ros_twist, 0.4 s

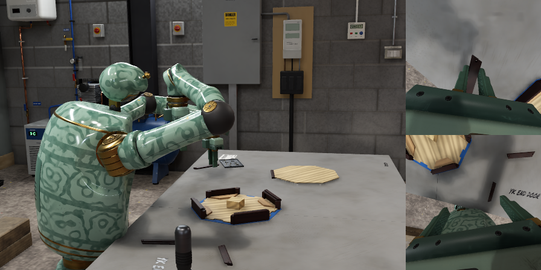R 326 -122 1051, -1 0 -100, 0 -100 0, 110. L 596 381 837, 1 -1 -100, 23 -97 1, 21. Base. Camera -20 -1606 1373, 27 94 -19, 96 -28 -2

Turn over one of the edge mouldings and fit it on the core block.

right_twist: {linear: {x: 0.000, y: 0.000, z: 0.000}, angular: {x: 0.00, y: 0.00, z: 0.00}}
right_gripper: {position: 0.110}
left_twist: {linear: {x: 0.001, y: 0.000, z: 0.012}, angular: {x: 0.00, y: 0.00, z: 0.00}}
left_gripper: {position: 0.019}
cmd_vel: {linear: {x: 0.000, y: 0.000}, angular: {z: 0.000}}
